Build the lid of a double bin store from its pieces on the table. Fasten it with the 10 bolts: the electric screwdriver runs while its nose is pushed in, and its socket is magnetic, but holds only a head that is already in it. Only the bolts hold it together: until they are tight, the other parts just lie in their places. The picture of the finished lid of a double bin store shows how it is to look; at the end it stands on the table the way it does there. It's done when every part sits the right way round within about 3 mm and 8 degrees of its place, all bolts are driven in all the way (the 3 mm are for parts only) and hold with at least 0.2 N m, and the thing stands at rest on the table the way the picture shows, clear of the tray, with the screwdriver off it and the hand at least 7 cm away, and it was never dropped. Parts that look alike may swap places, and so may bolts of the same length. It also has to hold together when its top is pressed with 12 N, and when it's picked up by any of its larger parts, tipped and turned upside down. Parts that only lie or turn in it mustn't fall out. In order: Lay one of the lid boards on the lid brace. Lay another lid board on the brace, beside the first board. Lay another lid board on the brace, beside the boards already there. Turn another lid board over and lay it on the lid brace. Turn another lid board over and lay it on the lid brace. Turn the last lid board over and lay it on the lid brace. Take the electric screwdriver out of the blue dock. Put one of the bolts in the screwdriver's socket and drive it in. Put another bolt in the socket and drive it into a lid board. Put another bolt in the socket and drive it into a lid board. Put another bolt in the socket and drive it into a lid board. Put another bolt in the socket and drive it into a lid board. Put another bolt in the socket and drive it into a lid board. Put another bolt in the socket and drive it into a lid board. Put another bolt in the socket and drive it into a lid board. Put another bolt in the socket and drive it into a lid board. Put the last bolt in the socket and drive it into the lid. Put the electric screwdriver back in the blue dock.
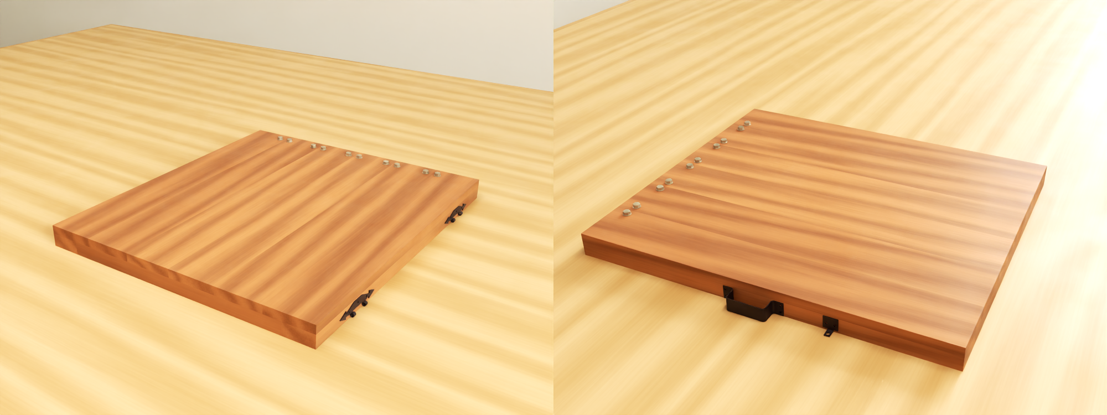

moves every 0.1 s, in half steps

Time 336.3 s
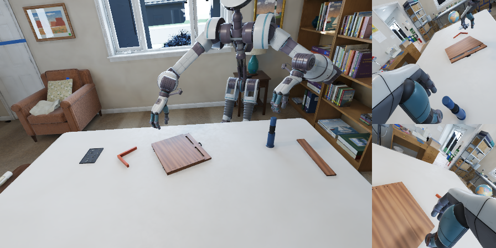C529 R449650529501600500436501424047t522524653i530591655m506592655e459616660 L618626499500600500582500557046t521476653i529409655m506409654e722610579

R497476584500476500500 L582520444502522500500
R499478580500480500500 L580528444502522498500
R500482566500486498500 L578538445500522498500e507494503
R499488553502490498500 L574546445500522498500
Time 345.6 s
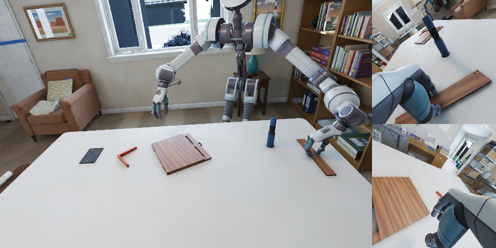C529 R449645549501600500448500415047t522524653i530591655m506592655e450613684 L659683473500600500600500502024t522463652i529421654m506416654e713618576

R516494499500500498500 L498480502502498500500
R522492499501502494500 L497462505506496501500
R528488498501506487500 L492442510511494502500
R532486497500508480500e502500489 L487428515515490503500
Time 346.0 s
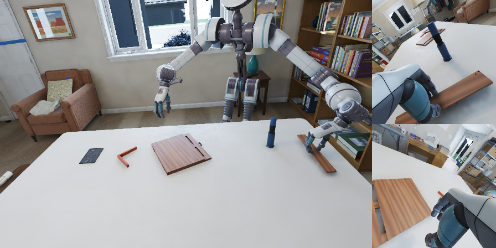C529 R454643549505600500446503416047t522524653i530591655m506592655e451614683 L658675474499600504600501505024t521463652i530421654m506416654e715615575

R532488497500510473500 L485420524519486504500
R529488500500512469500 L480418533524482505500
R529490500499512465500 L474420540526480507500
R526490499499512465500 L468426550528480506500
